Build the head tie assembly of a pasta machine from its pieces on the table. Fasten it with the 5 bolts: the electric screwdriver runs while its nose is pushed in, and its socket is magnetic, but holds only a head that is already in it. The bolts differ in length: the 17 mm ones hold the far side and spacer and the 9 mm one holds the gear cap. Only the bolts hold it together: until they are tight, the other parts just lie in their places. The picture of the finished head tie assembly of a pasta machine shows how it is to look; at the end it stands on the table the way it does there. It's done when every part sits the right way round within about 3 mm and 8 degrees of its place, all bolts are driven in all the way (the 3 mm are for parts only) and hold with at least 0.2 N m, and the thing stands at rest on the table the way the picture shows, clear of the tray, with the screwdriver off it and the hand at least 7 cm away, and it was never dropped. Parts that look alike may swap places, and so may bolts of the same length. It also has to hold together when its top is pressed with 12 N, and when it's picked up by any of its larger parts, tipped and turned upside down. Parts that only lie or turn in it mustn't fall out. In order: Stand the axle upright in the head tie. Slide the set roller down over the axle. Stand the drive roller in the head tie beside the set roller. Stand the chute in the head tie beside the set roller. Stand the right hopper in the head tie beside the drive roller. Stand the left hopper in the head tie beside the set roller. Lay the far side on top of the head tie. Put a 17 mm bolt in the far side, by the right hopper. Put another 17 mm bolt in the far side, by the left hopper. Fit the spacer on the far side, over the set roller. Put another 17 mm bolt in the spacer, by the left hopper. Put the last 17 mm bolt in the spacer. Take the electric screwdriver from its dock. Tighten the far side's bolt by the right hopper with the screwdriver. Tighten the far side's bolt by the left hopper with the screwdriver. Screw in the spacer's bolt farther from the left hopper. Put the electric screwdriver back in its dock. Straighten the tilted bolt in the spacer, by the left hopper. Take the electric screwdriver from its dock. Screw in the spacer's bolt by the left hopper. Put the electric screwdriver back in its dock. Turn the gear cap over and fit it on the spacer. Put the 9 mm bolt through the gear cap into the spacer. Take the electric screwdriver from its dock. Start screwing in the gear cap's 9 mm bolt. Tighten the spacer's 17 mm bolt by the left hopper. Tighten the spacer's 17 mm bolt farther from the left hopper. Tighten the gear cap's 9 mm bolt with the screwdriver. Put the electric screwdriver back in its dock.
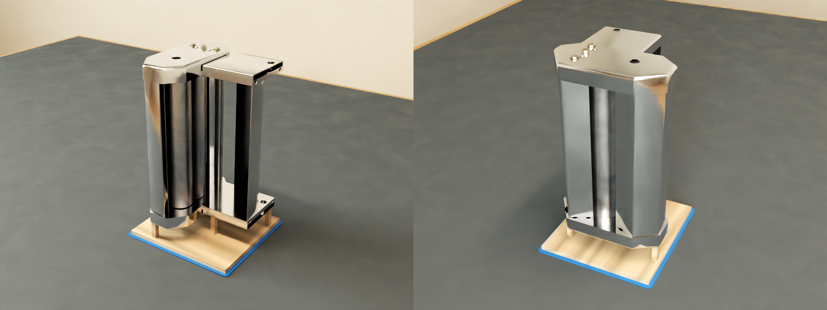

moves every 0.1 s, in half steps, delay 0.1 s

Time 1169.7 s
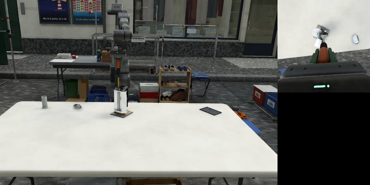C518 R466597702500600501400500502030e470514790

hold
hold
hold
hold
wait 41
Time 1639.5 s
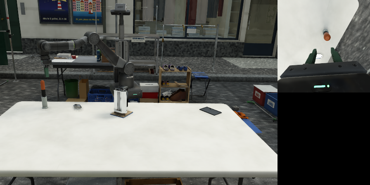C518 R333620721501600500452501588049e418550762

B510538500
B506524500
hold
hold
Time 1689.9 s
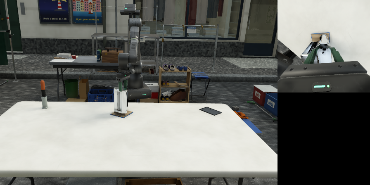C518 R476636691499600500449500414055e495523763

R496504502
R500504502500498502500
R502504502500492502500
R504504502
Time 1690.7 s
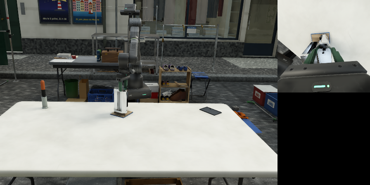C518 R476636691499600500448500414055e495523763

R504504506500496500500
R503504508500492500500
R498504506
R496504500500504500500
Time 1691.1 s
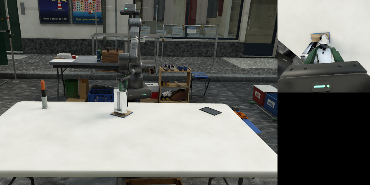C518 R476636691499600500450500413055e495523763

R494504498500508500500
R496504500500506500500
R500504504500500500500
R505504508500492500500
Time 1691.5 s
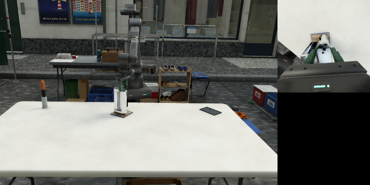C518 R475636691499600500447500415055e495523763

R508504507500490500500
R506504504500498500500
R504504500500506500500
R502506496500510500500
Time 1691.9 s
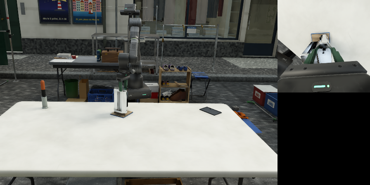C518 R476636691499600500450500413055e495523763

R500504496500506500500
R502504500500496500500
R502504504500490500500
R500504506
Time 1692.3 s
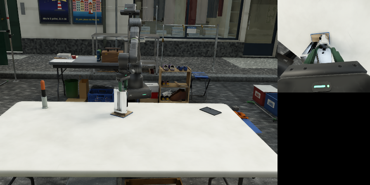C518 R476636691499600500449500414055e495523763

R498504506500500500500
R498504504500508500500
R498504504500508500500
R500504504500502500500
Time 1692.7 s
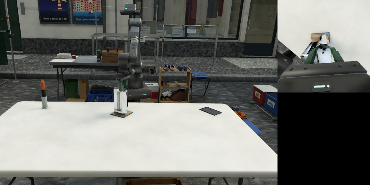C518 R476636691499600500448500414055e495523763

R502504504500496500500
R504504504500490500500
R504504500500494500500
R502504496500504500500
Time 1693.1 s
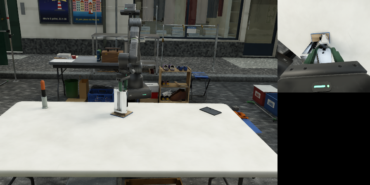C518 R476636691499600500450500413055e495523763

R502504494500508500500
R504504500
R504504502
R502504504500498500500
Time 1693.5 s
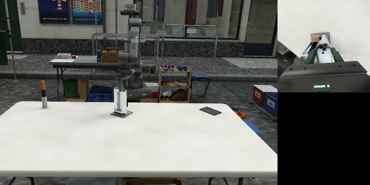C518 R476636691499600500448500415055e495523763

R502504504500496500500
hold
hold
hold
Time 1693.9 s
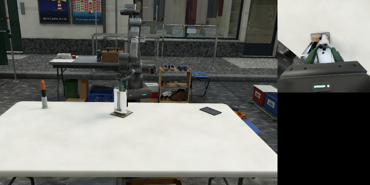C518 R476636691499600500449500414055e495523763

hold
hold
hold
R500504502500500500514
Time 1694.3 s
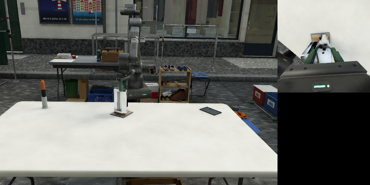C518 R476636691499600500449500414055e495523763

R500504502500500500508
hold
hold
hold
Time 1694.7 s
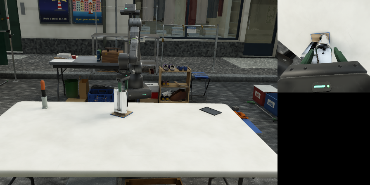C518 R476637691499600501449500414065e495523763

hold
hold
R502490502
R502480504
R500478506
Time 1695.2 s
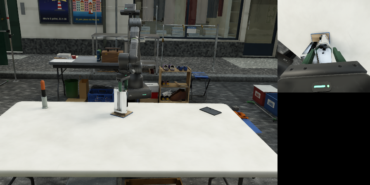C518 R476636691499600500449500414063e495523763

R499482508500500498500
R495490512500500496500
R493494520500500496468
R492498527502500494500
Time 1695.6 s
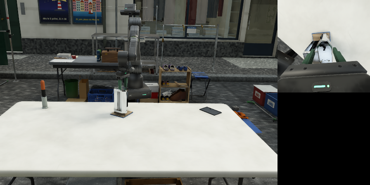C518 R475633693501600500449501414063e495522766

R490500531501500492500
R490500531501500492500
R492500527502500494500
R495502520
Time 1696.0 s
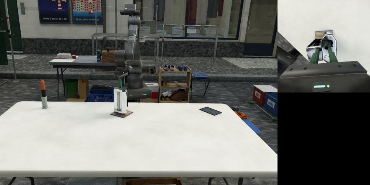C518 R473633699507600501449505414031e493520770

R497504512500500498500
hold
hold
hold
